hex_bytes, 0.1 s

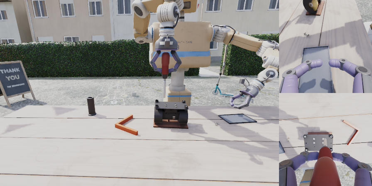R 109 101 643, -1 100 2, -99 -1 16, 23, tips 0 -21 130, 0 19 130. L 501 310 748, -70 71 -7, -6 4 100, 12, tips 0 15 130, 0 -14 131. Base. Camera 366, -1 28 96, 100 2 0

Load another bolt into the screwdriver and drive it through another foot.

7FE811803809800800EF580080080080080080080C8038068017F6802E668008008008008008007ED70F7A6
